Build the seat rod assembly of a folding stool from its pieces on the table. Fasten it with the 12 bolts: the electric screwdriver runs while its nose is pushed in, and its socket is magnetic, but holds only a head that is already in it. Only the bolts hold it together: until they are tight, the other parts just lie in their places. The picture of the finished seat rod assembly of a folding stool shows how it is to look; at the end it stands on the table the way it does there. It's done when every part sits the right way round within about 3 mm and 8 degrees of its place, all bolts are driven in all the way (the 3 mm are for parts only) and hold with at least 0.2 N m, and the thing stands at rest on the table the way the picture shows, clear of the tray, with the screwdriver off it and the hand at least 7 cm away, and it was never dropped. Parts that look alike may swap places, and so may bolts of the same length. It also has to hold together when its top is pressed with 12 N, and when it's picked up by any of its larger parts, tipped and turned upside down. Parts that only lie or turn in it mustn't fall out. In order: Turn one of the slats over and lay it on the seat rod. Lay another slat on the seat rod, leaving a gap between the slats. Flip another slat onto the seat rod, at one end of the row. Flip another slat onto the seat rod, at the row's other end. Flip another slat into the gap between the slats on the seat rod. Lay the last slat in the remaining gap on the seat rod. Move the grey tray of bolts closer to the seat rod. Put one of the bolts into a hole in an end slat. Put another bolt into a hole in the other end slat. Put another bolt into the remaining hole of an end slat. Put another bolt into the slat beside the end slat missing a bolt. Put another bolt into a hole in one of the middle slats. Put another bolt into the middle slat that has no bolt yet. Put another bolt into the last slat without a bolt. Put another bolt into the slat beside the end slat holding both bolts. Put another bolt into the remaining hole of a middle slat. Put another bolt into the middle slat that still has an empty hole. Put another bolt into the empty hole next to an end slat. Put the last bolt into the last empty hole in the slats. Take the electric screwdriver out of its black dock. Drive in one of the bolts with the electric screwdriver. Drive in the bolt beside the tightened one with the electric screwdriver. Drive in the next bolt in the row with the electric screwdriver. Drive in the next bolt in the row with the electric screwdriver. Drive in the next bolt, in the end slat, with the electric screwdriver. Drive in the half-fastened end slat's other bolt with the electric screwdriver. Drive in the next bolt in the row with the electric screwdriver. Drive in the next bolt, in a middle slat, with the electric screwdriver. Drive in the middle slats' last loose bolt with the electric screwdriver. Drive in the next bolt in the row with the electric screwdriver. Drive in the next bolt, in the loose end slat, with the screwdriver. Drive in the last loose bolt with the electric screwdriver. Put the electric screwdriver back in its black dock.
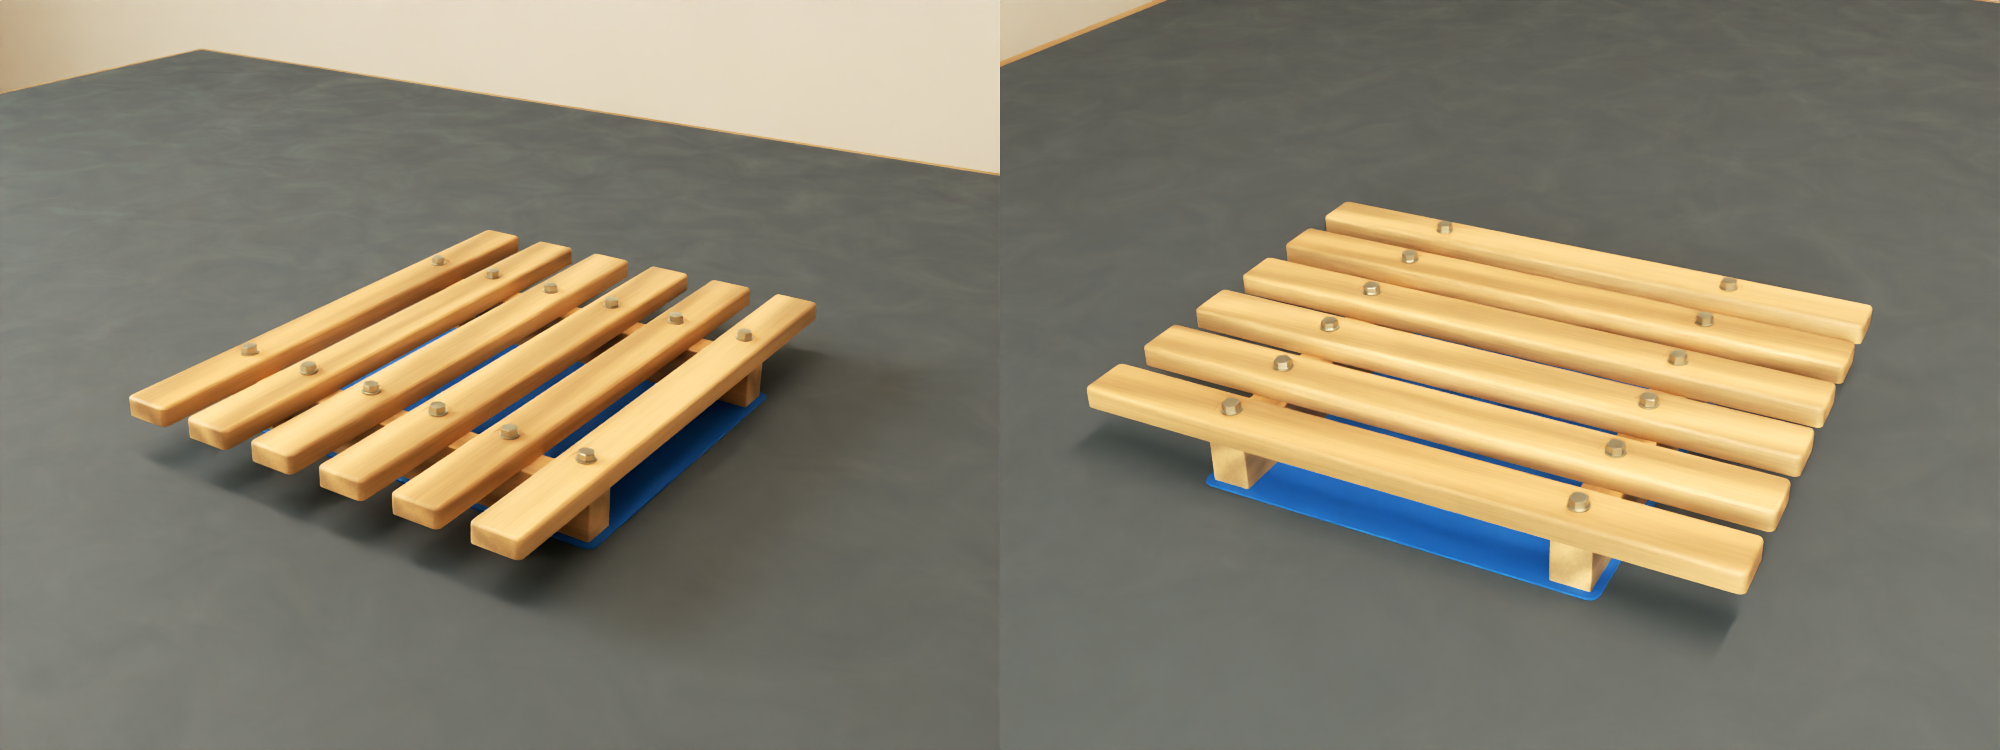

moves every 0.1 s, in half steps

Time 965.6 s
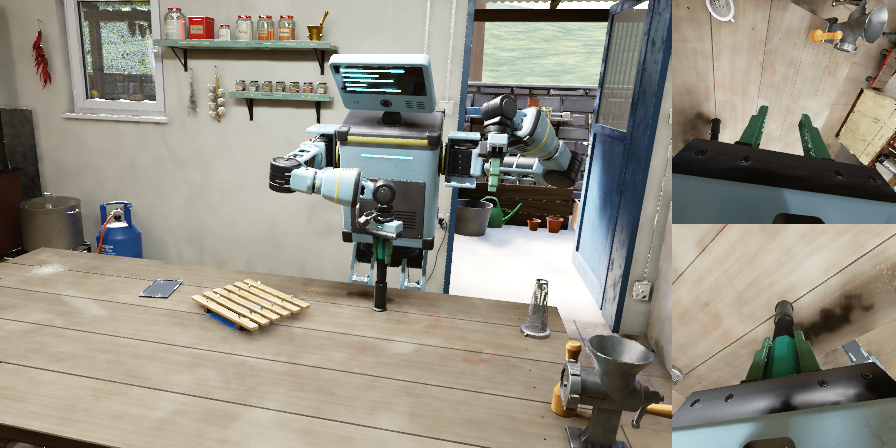C515 R539636632502600501418501557029e463572645 L605568587490591459478458412044e670560634

R500500498500500500471
hold
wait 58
R500498500
R500494500
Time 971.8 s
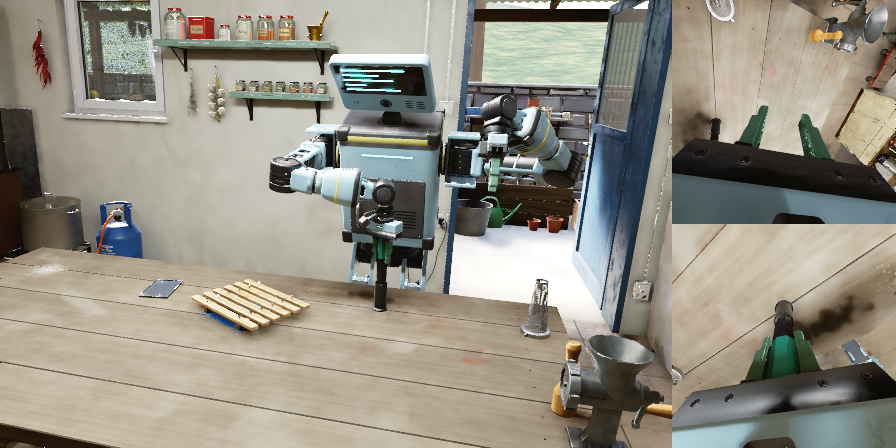C515 R539636632502600501418501557029e463572645 L605568587490591459478458412044e670560634

R500484498
R500470500
R502456502
R502444502
